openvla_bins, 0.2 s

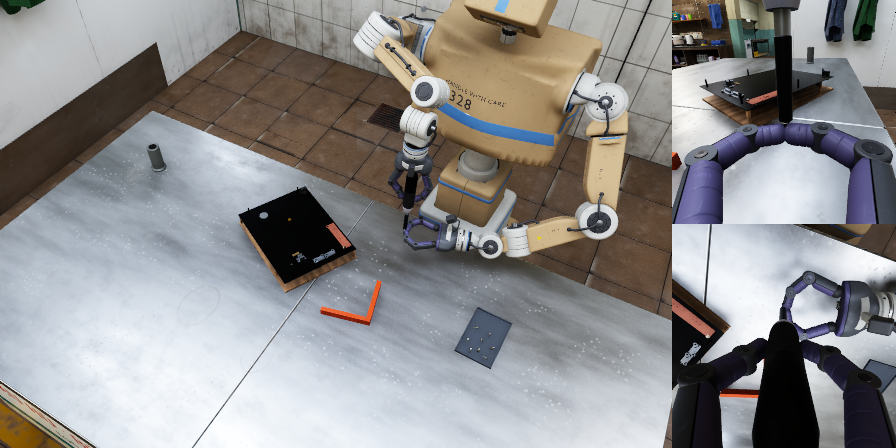R 190 -73 1467, 1 67 74, 96 19 -18, 22, tips 0 -20 145, 0 19 146. L 186 19 1570, -97 -16 18, 24 -73 64, 0, tips 0 8 130, 0 -5 131. Base. Camera 1270, 0 -66 -75

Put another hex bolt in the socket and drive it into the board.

128 128 128 128 118 116 15 128 128 128 128 128 128 128 128 128 128 128 128 0 128 128 128 128 128 128 128 128 128
